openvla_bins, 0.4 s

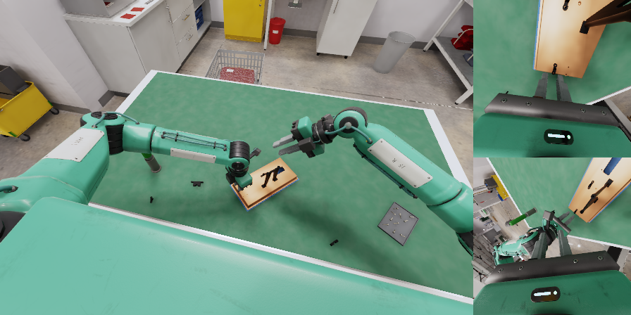R 138 -30 625, -72 29 64, 62 69 39, 24. L 8 112 779, 1 57 82, 55 68 -48, 19. Base. Camera 770, 0 -57 -82

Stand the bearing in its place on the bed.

128 128 128 128 128 128 55 75 112 130 126 88 70 94 128 128 128
